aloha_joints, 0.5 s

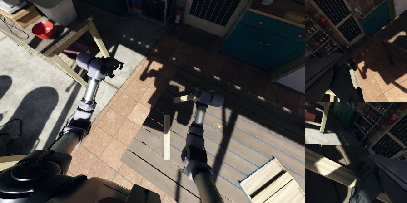R joints 27 -8 73 6 -65 -22, 626 -166 847, 0 0 -100, 93 38 0, 21, tips 14 22 109, 23 70 110, 5 45 63, -12 43 56, -28 40 51. L joints 18 28 107 32 -85 -1, 546 384 988, 0 0 -100, -98 18 0, 30, tips 15 -16 109, 24 -77 110, 5 -44 74, -11 -40 66, -27 -38 60. Torso joints 578. Base. Head 20 69. Camera 213 19 1585, 34 12 -93, 33 -94 0
[0.309, 0.484, 1.863, 0.561, -1.487, -0.016, 0.31, 0.015, -0.016, 0.109, 0.024, -0.077, 0.110, 0.005, -0.044, 0.074, -0.011, -0.040, 0.066, -0.027, -0.038, 0.060, 0.467, -0.139, 1.279, 0.098, -1.139, -0.376, 0.22, 0.014, 0.022, 0.109, 0.023, 0.070, 0.110, 0.005, 0.045, 0.063, -0.012, 0.043, 0.056, -0.028, 0.040, 0.051, 0.578, 0.000, 0.000, 0.000, 0.341, 1.200]

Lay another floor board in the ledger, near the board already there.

[0.308, 0.475, 1.865, 0.554, -1.489, -0.016, 0.31, 0.016, -0.015, 0.109, 0.023, -0.077, 0.109, 0.005, -0.044, 0.074, -0.012, -0.040, 0.066, -0.027, -0.038, 0.059, 0.469, -0.131, 1.279, 0.104, -1.143, -0.378, 0.06, 0.018, 0.042, 0.101, 0.022, 0.051, 0.100, 0.005, 0.045, 0.063, -0.012, 0.042, 0.056, -0.027, 0.040, 0.051, 0.578, -0.003, -0.008, -0.038, 0.341, 1.200]
